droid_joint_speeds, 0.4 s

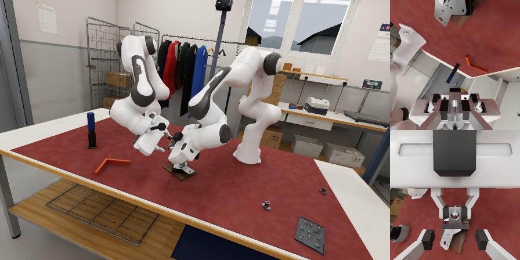R joints -21 26 45 123 57 52 -95, 523 -27 195, -29 81 -50, 87 0 -50, 59. L joints 21 20 1 121 71 65 -101, 524 14 197, -29 -81 -51, 87 -1 -49, 17. Camera 1262 304 576, -90 -25 -35, -31 94 13

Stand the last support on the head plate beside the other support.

[-0.12, -0.11, -0.03, 0.00, -0.05, 0.18, 0.03, 0.26, 0.00, 0.00, 0.00, 0.00, 0.00, 0.00, 0.00, 0.99]
